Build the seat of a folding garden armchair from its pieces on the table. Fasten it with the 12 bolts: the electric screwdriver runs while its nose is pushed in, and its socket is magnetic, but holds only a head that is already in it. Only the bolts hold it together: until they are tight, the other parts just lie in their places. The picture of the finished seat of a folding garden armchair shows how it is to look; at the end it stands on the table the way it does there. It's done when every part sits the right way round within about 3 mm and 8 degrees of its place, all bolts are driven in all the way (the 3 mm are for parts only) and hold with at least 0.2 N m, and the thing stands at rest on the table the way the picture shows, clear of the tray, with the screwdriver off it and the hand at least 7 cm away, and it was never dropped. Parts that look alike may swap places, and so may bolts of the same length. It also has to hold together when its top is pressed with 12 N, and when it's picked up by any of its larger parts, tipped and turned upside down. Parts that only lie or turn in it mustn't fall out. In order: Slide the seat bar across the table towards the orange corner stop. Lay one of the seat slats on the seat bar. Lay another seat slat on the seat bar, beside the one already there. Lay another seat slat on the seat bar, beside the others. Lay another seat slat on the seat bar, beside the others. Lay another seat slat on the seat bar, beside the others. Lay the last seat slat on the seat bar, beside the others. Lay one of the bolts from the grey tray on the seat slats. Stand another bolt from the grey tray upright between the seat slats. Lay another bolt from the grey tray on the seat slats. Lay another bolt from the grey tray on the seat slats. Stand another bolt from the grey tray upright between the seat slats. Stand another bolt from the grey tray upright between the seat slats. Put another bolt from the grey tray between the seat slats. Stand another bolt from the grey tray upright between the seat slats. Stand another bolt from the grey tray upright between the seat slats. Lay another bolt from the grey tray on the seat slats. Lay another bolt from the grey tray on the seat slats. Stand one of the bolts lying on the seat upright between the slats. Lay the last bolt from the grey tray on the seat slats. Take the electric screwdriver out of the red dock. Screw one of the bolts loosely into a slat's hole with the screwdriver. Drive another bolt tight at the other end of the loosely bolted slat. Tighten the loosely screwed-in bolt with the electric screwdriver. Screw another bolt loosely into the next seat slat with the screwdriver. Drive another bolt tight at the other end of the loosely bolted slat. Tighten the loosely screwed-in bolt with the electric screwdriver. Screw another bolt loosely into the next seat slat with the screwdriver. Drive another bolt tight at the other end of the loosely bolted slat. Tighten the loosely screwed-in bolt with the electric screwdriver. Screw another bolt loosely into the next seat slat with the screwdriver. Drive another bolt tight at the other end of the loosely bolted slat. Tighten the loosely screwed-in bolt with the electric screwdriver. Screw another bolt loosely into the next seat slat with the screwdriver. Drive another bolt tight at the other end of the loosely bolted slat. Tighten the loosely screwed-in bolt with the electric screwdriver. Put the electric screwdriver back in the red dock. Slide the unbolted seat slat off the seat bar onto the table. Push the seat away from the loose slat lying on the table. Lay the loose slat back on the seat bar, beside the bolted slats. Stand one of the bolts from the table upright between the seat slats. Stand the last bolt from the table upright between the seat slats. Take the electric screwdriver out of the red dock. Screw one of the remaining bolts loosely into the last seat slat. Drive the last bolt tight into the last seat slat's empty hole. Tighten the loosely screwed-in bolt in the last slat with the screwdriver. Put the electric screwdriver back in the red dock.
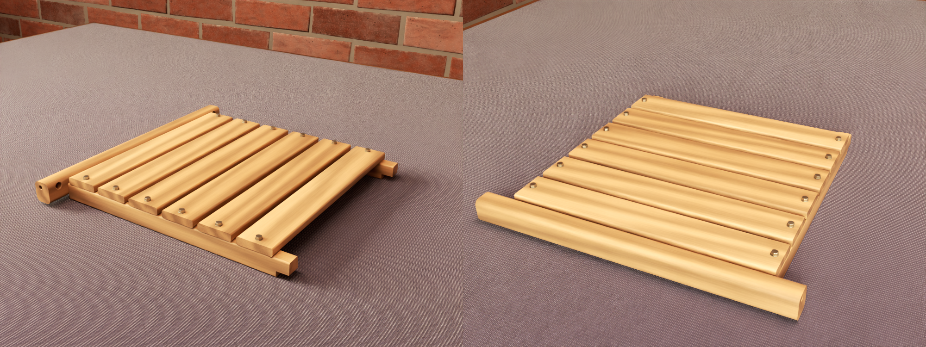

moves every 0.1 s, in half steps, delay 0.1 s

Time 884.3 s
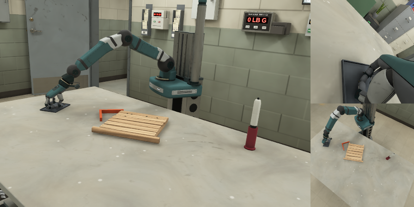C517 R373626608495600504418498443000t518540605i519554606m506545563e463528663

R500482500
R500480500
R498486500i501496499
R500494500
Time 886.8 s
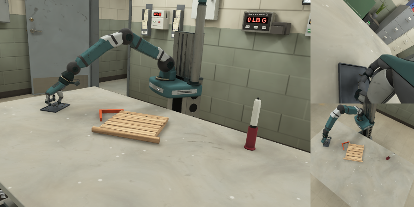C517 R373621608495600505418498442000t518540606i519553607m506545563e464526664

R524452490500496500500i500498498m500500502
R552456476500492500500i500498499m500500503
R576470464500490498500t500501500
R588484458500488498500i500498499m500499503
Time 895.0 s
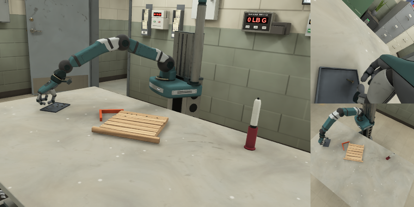C517 R364620607497600506417501444002t518535606i518560607m507543570e459535663

Rt500501500
hold
R500500500t500499500i500501500m500500501
Rt500496500i500503500m500500502
Rt500495500i499504500
Ri499504500m500500502
Rm500500502
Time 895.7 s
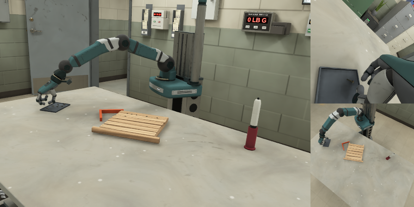C517 R364620607497600506417501444007t518531606i518563608m507543572e459535663

Rt500501500i500499500
Rt500506498i501493498m499500500
Rt502514494i503486494m500500497
Rt503520489i504481489
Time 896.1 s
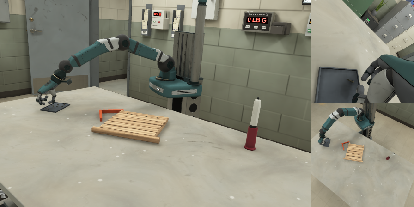C517 R364620607497600506417501444002t518534605i518560607m506543573e459535663

Rt502516492i503486492m500500497
Rt499493503i498508505m500500503
Rm500500502
Rt499492503m500500502
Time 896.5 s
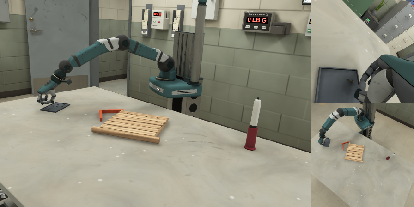C517 R364620607497600506417501444000t518538604i519557606m506543573e459535663

Rm500500502
Rt500499501
Rt500501501
Rt501505498i501495498m500500499
Rt501512494i502488494m500500497
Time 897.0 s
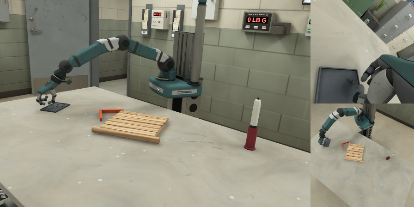C517 R364620607497600506417501444001t518535606i518560608m506543574e459535663

Rt502517490i503483490
Rt502514492i503487492m500500497
Rt500495503i499505504m500500502
Rt499495503
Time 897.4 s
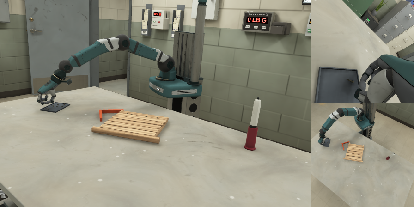C517 R364620607497600506417501444000t518542603i520553604m507543571e459535663

hold
hold
hold
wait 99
R504504492
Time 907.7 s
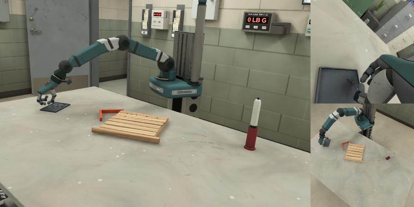C517 R364620607497600506417501444000t518537606i519557608m507543574e459535663

R512512480498496502500
R514516478498496504500
R510518488
R504516496
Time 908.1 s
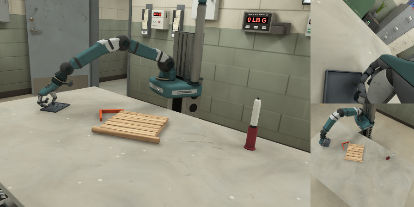C517 R366622604495600505418499443000t518537606i519557608m507543574e460535662

R502512498
R502508498
hold
hold
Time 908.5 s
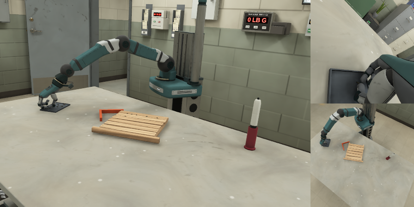C517 R366625604495600505418499442000t518537606i519557608m507543574e460536661

hold
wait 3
R500502500
R500504502
R500504502
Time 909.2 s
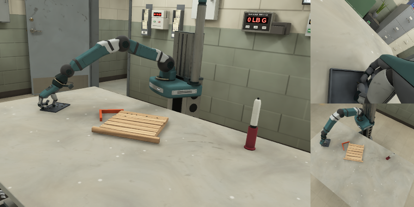C517 R366625604495600505418499442000t518537606i519557608m507543574e460536661

R500504500
R500506500
hold
Ri499501501
R500506500t500505500i500496501
hold
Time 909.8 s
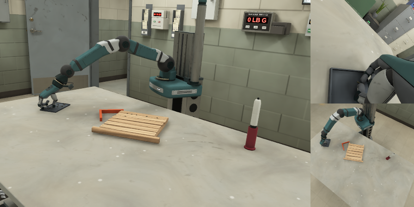C517 R366625604495600505418498443000t517537606i519557607m507543574e460536661

Ri500496500
R500508502t500501500
Rt500500499
Rt501503498i501497498m500500497
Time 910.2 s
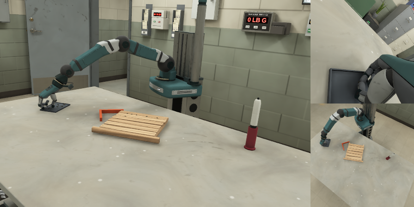C517 R366625604495600504418498443000t517540606i519554608m507543574e460537661

R502506502i501496498
R502506502t501504498m500500497
Rm500500497
Rm500500497
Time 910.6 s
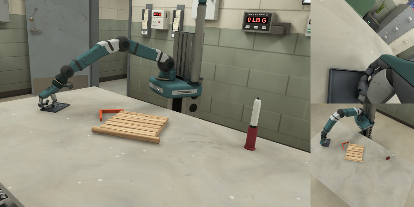C517 R366625604495600504418498443000t518541606i519554607m507543571e460536661

Rm500500497
Rm500500497
Rm500500497
Rm500500497
hold
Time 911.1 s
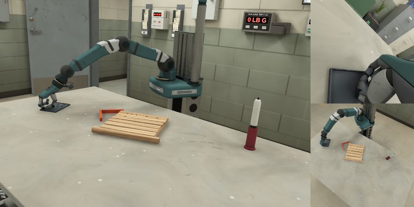C517 R366625604495600504418498443000t518541605i519554607m507543566e460536661

Rm500501498
hold
R500504502m500501499
R500500502m500501499
R500494502
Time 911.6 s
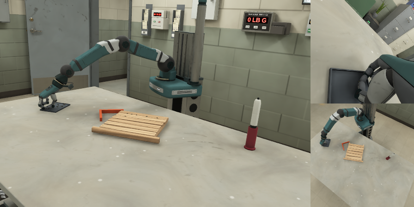C517 R366625604495600505418498443000t518541605i519554607m507544563e460536661

R498490500
R498484500
R500480500t500503498
R500482502
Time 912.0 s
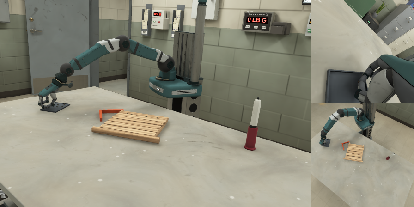C517 R366623604495600505418499443000t518541606i519553607m507545563e460535662

hold
R500498500
hold
hold
hold
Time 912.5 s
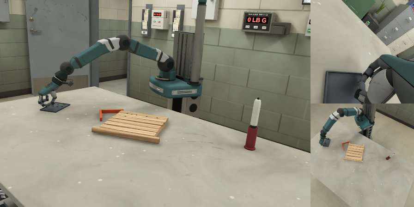C517 R366621604495600505418499443000t518541606i519553607m507545563e460534662

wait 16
R502486500t500502499
R504466498t500501500i500498499m500500501
R526454486500496500500m500500502
R556458472500492500500m500499503
R578468462500488500500t499500500i500499499m500499503
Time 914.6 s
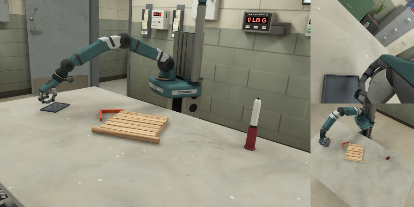C517 R368616603495600505419498442000t518540606i519553607m507545564e462530662

R584480458500488498500m500499503
R588490454502486498500
R592496452502484498500m500500502
R594494454500484500500m500500502
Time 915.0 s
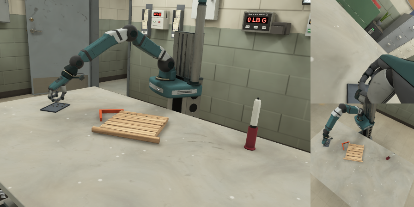C517 R387611594494600504425499434000t517540606i519553607m507544567e473517659

R594492454500486498500
R596492454500484498500
R600494456500484498500m500500501
R602496460500484498500
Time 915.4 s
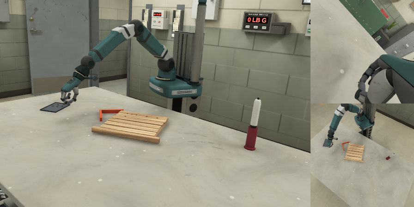C517 R406610585494600504433499426000t517540606i519553607m507543569e482510657

R600498466500484498500
R600500468502484498500
R600502468500482498500
R604504470500482500500t501500500
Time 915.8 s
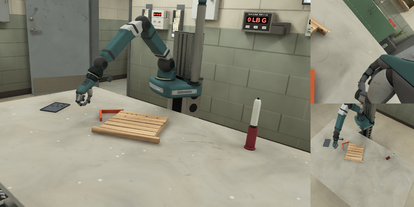C517 R424609579494600504441499419000t517540606i519553607m507543569e489506657

R608504478500482498500
R610504485500482498500
R610506487500482498500
R610506491500482498500
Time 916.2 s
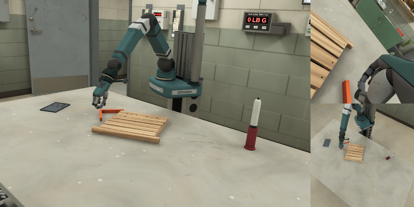C517 R448610574493600503453499412000t518540606i519553607m507543569e500501656

R608502492500482498500i500499500
R606502494502482498500
R604504490502482498500
R590512490500484498500
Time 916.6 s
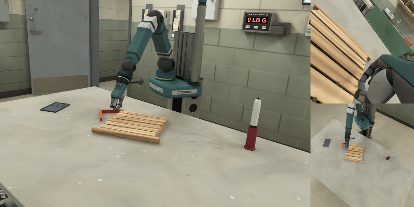C517 R467611573494600502463500407000t518540606i519553607m507543569e506498657

R570522492500486500500
R542526494
R520524496
R506516500
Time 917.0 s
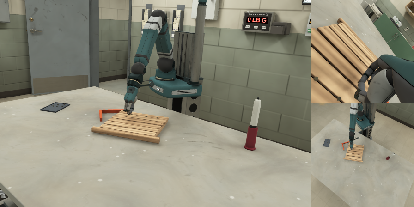C517 R481615572493600502472500404000t518540606i519553607m507543569e511498655

R504510500500500500500
R502506500
R500506500
R498504500
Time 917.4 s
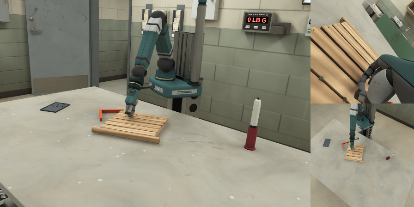C517 R482618572494600502473500404000t518540606i519553607m507543569e510499654

hold
hold
Rt499501500
hold
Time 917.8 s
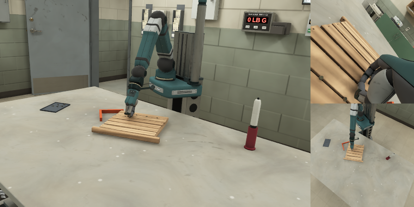C517 R482618572494600502473500404000t518540606i519553607m507543569e510499654

hold
Rt500501500
hold
Rt501500500
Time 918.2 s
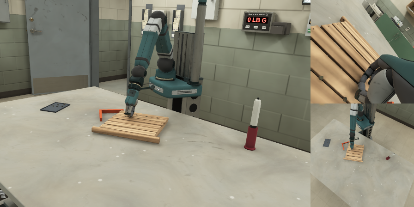C517 R482618572494600502473500404000t517540606i519553608m507543569e510499654

Rt500498500i500501500
Rt500496500i500504500
Rt499494500i499507500
Rt500495500m500500502
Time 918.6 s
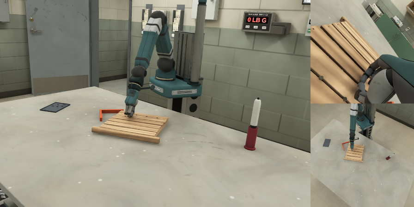C517 R482618572494600502473500404000t518538606i519554608m507543569e510499654

Rm500500504
hold
hold
Rm499500501
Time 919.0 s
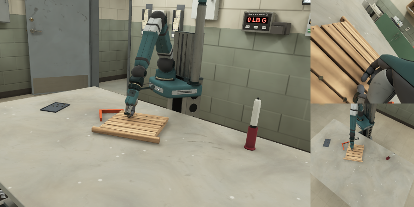C517 R482618572494600502473500404003t517534606i518560608m507543573e510499654

R500496500
R498478500
R486464504500504500500m500500501
R456464512500510500500
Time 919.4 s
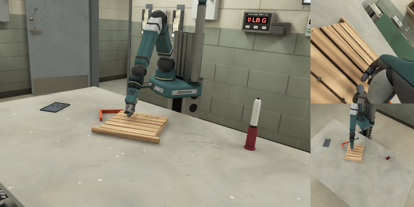C517 R481615571494600502472500404003t517533606i518560608m506543574e510498655

R424476518500516500500
R404488520500518500500
R398494520500520500500
R392494520500520500500
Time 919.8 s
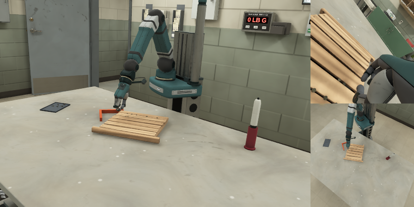C517 R463611575494600503460500408003t517533606i518560608m506543574e505498658

R390494521500520500500
R392496526500520502500
R396498530500518502500
R396498534500518502500
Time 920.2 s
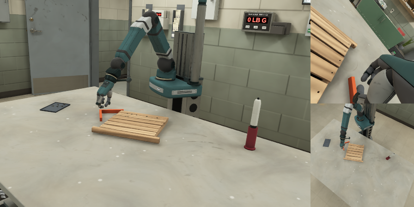C517 R445610579495600504449501414003t517533606i518560608m506543574e499500658

R396498538500518500500
R398500542500518500500
R404502546500518500500
R406504550500518500500
